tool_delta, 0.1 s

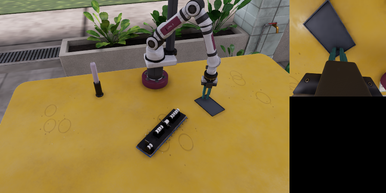R 336 839 897, 0 100 0, -98 0 17, 12. Camera 860, -2 68 73, 100 2 0

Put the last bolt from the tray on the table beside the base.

R499499505500500500500
